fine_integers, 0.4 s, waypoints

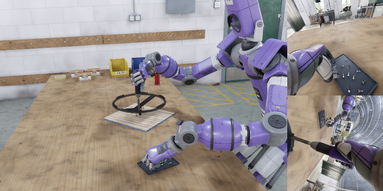R 670 -119 253, 91 17 -37, -19 98 -2, 0, tips 65 96 79, 21 40 88, 5 34 78, -11 28 65. L 611 274 22, 4 -42 -91, -100 -9 -1, 3, tips 17 -34 106, 18 -61 108, 7 -43 74, -10 -40 66. Base. Camera 765 1236 646, -12 -94 -32, -99 14 -4
66995,-11917,25341,-1944,19435,1075,0,6490,9596,7886,2107,4035,8783,483,3380,7812,-1087,2820,6550,61070,27360,2192,20755,-18990,4675,274,1732,-3410,10642,1800,-6061,10781,666,-4308,7419,-1034,-4019,6609,0,0,0

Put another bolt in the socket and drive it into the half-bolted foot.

67060,-11916,25797,-1909,19369,1096,0,6400,9566,7976,2143,3934,7958,500,3633,6873,-1092,3185,5959,61460,25280,1027,20704,-19091,4537,311,1725,-3418,10641,1840,-6010,10814,659,-4342,7464,-1037,-3984,6551,16,13,1
